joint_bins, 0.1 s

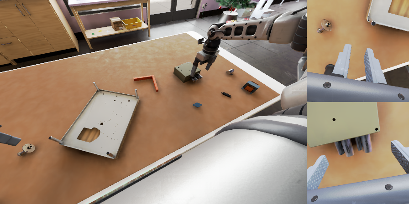R joints 102 66 -125 71 -77 69 -4, 457 -500 836, 0 0 -100, 9 -100 0, 110. L joints 104 73 -104 121 -86 88 10, 361 302 931, 0 0 -100, -62 -79 0, 24. Torso joints 374. Base. Head -25 54. Camera 106 -31 1237, 53 -25 -81, -42 -91 0

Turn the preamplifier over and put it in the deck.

127 128 128 129 128 127 129 227 128 128 128 128 128 128 128 57 128 128 128 128 128 128
